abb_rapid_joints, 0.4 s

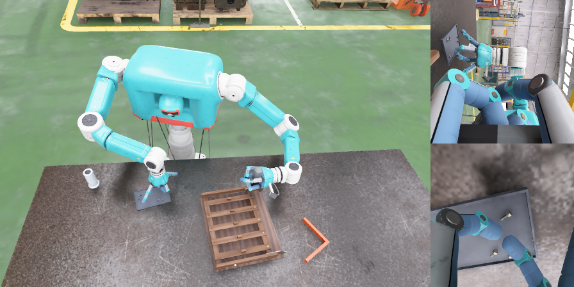R joints 84 15 -79 80 81 -83 21, 434 32 26, 1 0 -100, 50 87 0, 6, tips 0 -10 111, 95 0 110, 0 10 111, -94 0 110. L joints 2 58 9 96 -35 69 -33, 422 372 183, 36 -93 0, 70 26 67, 0, tips 0 -1 113, 6 0 77, 0 -11 77, -8 0 77. Torso joints 363. Base. Camera 1047 340 1105, -65 -8 -76, -18 98 4
T_ROB_R: MoveAbsJ [84.0,14.8,-78.5,79.6,81.0,-82.9,21.1], vmax, fine, tool0;
T_ROB_R: g_MoveTo 6.0;
T_ROB_R: Set_thumb [0.0,-9.6,111.4];
T_ROB_R: Set_index [94.5,0.0,110.1];
T_ROB_R: Set_middle [0.0,9.7,111.3];
T_ROB_R: Set_ring [-94.4,0.0,110.2];
T_ROB_L: MoveAbsJ [1.5,57.7,8.9,95.6,-35.3,69.1,-32.5], vmax, fine, tool0;
T_ROB_L: g_MoveTo 0.0;
T_ROB_L: Set_thumb [0.0,-0.7,113.4];
T_ROB_L: Set_index [5.9,0.0,77.4];
T_ROB_L: Set_middle [0.0,-10.5,76.8];
T_ROB_L: Set_ring [-7.7,0.0,76.9];
Set_torso [363.1];
Set_base [0.0,0.0,0.0];

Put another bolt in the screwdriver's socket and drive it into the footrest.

T_ROB_R: g_MoveTo 5.6;
T_ROB_R: Set_thumb [0.0,-9.7,111.3];
T_ROB_R: Set_index [96.7,0.0,108.0];
T_ROB_R: Set_middle [0.0,9.4,111.5];
T_ROB_R: Set_ring [-96.7,0.0,108.0];
T_ROB_L: MoveAbsJ [6.1,59.3,5.0,90.2,-33.5,70.1,-26.2], vmax, fine, tool0;
T_ROB_L: g_MoveTo 0.2;
T_ROB_L: Set_thumb [1.0,-1.3,113.2];
T_ROB_L: Set_index [21.0,-1.0,17.4];
T_ROB_L: Set_middle [3.0,-22.5,16.9];
T_ROB_L: Set_ring [-21.7,-3.0,16.9];
Set_base [-0.1,0.0,0.0];
